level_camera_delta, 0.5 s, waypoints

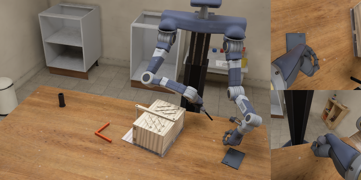R 397 1119 1576, -14 95 26, 81 -4 58, 0, tips 35 64 103, 20 38 67, 5 37 67, -9 33 63, -22 31 61. L 551 1157 1307, -28 61 74, 27 -69 67, 0, tips 18 -38 106, 20 -50 108, 7 -45 65, -10 -42 58, -22 -41 52. Base. Camera 1230, 1 53 85, 100 -2 0

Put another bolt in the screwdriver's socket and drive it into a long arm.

R527538452499500499500t499500500i500507492m500507493r499510490l500508487 L494498509472543542500t501496498i500502499m500500500r500500500l500500500 B500500500
